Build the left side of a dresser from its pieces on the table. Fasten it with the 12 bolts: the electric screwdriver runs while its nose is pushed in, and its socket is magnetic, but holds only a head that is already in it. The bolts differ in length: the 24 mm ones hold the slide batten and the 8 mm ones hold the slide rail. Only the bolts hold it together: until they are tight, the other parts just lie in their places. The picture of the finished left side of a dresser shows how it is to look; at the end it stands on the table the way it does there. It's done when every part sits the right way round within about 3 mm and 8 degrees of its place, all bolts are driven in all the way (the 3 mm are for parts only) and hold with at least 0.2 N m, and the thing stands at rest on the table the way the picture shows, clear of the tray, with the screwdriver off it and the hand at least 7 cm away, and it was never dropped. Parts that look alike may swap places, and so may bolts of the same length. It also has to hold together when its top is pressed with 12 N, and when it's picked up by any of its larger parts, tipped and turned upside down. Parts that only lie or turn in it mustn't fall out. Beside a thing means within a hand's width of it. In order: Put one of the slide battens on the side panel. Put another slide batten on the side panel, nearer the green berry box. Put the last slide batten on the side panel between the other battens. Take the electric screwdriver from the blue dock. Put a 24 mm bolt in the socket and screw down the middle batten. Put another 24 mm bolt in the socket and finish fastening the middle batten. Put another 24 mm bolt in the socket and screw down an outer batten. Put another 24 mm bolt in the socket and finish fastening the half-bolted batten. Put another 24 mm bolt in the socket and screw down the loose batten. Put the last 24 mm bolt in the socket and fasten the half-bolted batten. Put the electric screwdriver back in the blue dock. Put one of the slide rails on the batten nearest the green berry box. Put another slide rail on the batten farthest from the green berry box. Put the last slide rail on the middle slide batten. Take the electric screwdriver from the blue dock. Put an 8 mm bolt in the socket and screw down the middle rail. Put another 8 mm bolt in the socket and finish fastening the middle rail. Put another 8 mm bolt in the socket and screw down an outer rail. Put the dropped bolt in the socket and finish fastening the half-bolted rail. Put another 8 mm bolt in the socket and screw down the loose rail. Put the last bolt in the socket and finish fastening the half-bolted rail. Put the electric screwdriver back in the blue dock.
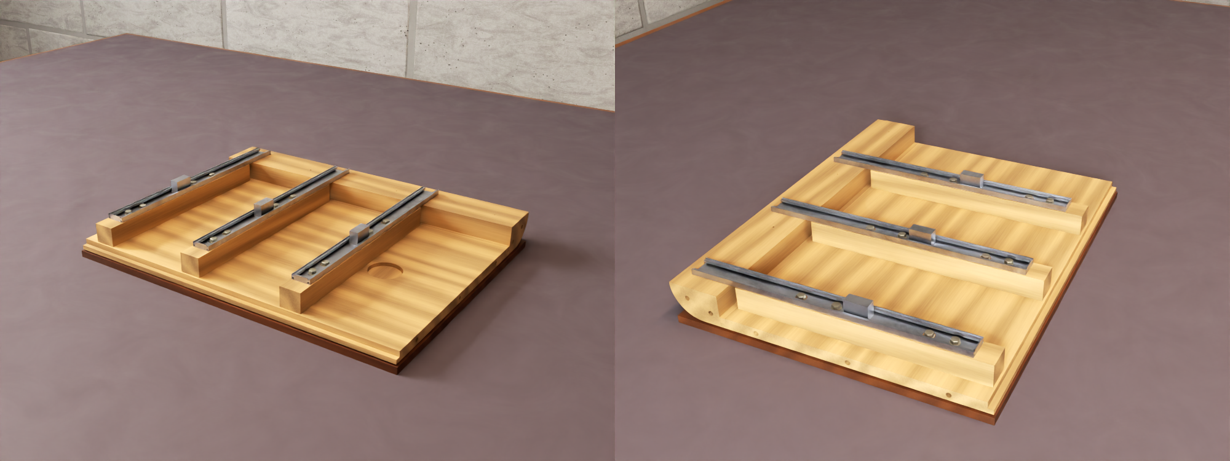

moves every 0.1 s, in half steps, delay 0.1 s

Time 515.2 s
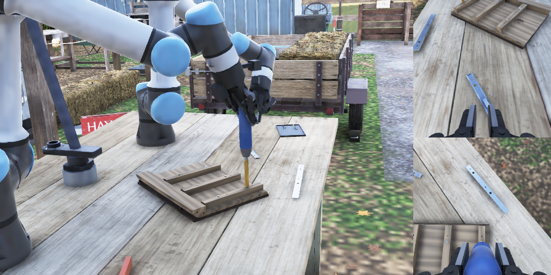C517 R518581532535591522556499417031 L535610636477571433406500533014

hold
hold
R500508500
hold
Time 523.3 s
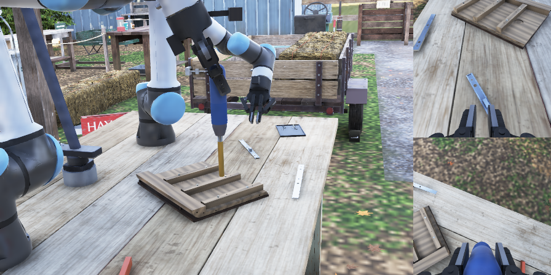C517 R499545466541591501503499400031 L535610636477571433406500533014

R475480398500526500500
R473486394500528502500
R470492390500528502500
R471496396498526500500
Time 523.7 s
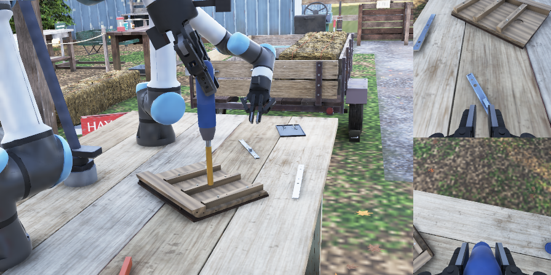C517 R493541443540591493483500401031 L535610636477571433406500533014

R471500396498526500500
R473504394498528500500
R474508392498528502500
R474512392498528502500
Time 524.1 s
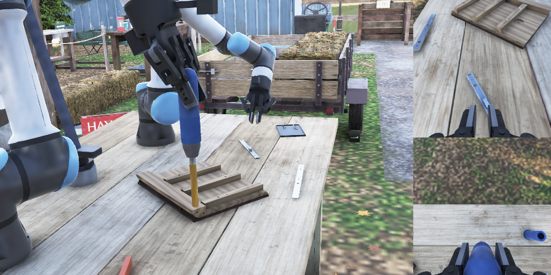C517 R486541420538591485464499407031 L535610636477571433406500533014

R473514396498526500500
R473518396500526500500
R473520396500526500500
R473524396498526500500
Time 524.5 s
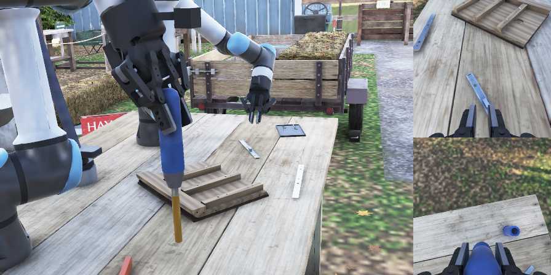C517 R480544397534591477446499416031 L535610636477571433406500533014

R475528401498524500500
R476536411498522500500
R479544431498518500500
R485554455498512500500
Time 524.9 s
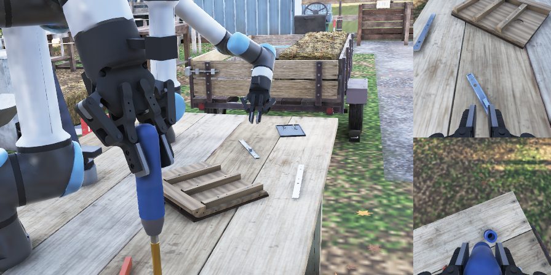C517 R473553374529591471431499428031 L535610636477571433406500533014

R492562474498506500500
R495566492
R500566502500502500500
R502564504
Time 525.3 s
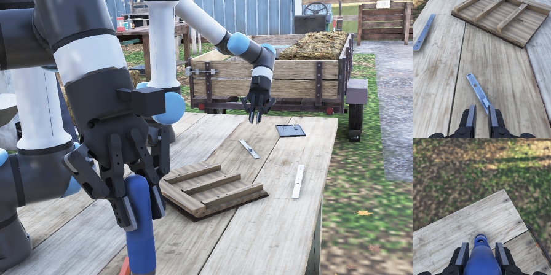C517 R471566369528591469427499431031 L535610636477571433406500533014

R500564502
R500560502
R500552502
R500544502
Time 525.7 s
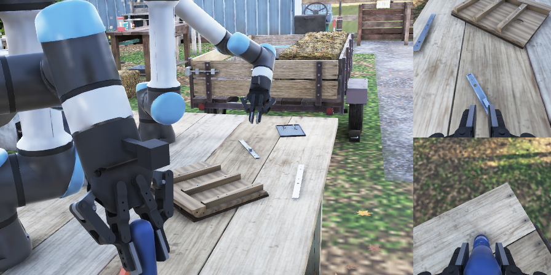C517 R472580369527591469427499432031 L535610636477571433406500533014

R500532500
R500520500
R498512500
R500508500
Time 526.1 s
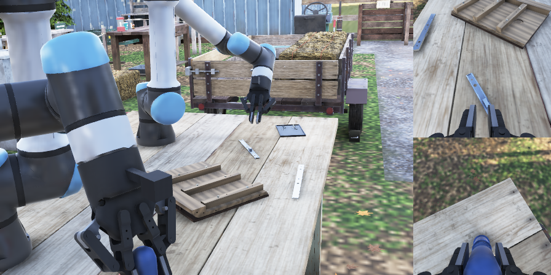C517 R472587370527591469427499432031 L535610636477571433406500533014

hold
hold
hold
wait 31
R502502500500500498531
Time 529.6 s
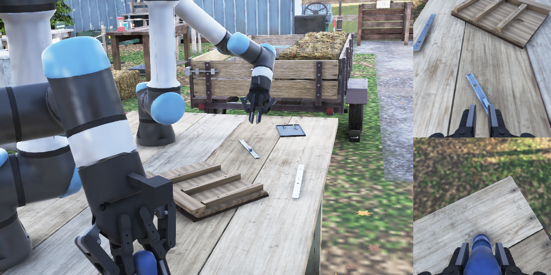C517 R472587370527592470427499432031 L535610636477571433406500533014

hold
hold
R500500500498500500500
R498496500
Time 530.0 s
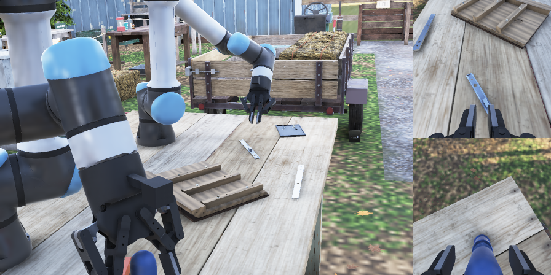C517 R472588370527591470427499432062 L535610636477571433406500533014

R494490504
R491478509
R487460515
R483446519500498500500
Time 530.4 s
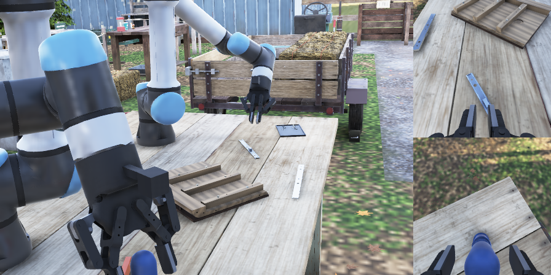C517 R470583371527591469427498432062 L535610636477571433406500533014

R477438522
R470448524502494504472
R462474529505484508500
R454512531505476510500
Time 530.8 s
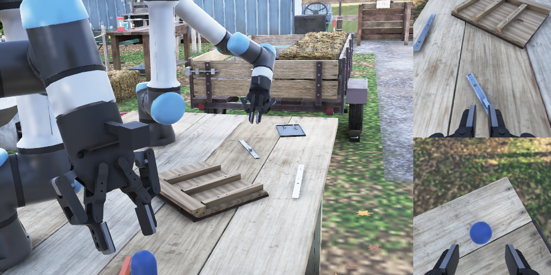C517 R465572376527592470430498429039 L535610636477571433406500533014

R444546532505468514500
R436568533505464516500
R434574533505462518500
R430574533505460518500
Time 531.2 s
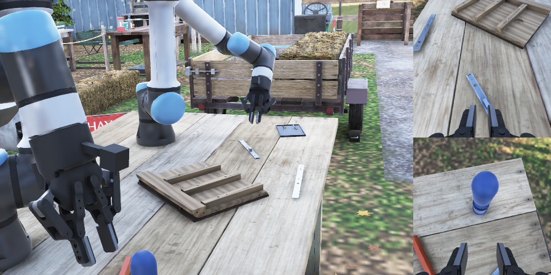C517 R452583383524595480450494414034 L535610636477571433406500533014

R432574533507460518500
R434576533507460518500
R436576533505460520500
R436576533505460520500
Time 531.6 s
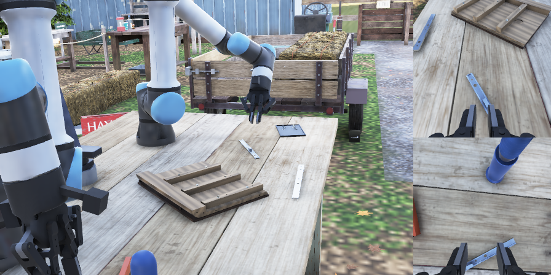C517 R438600391516598491479494402034 L535610636477571433406500533014

R434576535505460518500
R440570532505464516500
R446564530505466516500
R456554523503472514500
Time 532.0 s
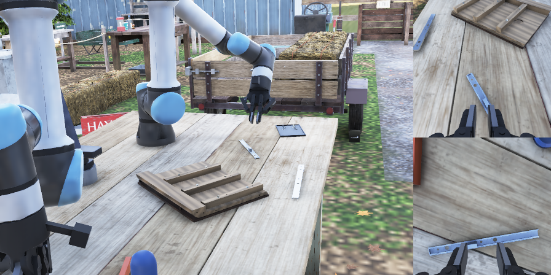C517 R423617399505600499512498401034 L535610636477571433406500533014

R471536514501482510500
R482520507500490506500
R492508505
R498502502500498502500
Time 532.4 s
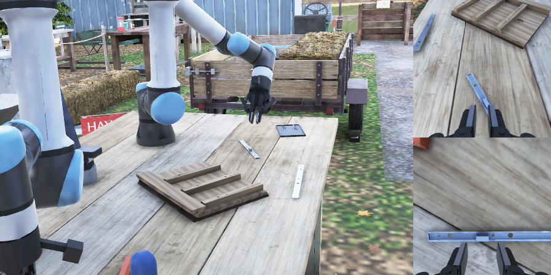C517 R418623401500600500521500402034 L535610636477571433406500533014

hold
hold
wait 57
R500502500
R502512498
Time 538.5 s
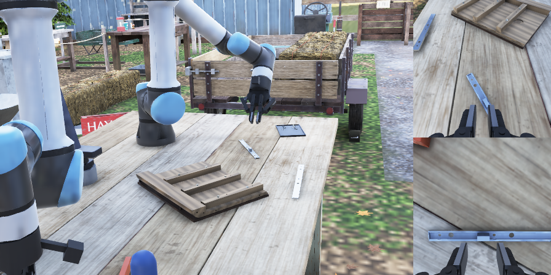C517 R418623401500600500522500402034 L535610636477571433406500533014

R502522498
R500532500
R500532502
R500522502
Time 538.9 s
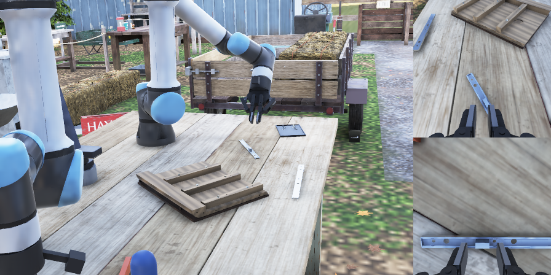C517 R419629401500600500522500402034 L535610636477571433406500533014

R500510500
hold
hold
R500500500500500500465
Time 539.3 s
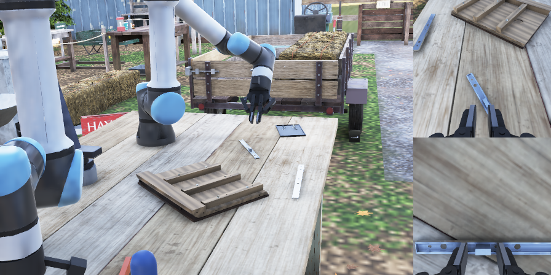C517 R419630401500600500522500402034 L535610636477571433406500533014

hold
hold
hold
hold
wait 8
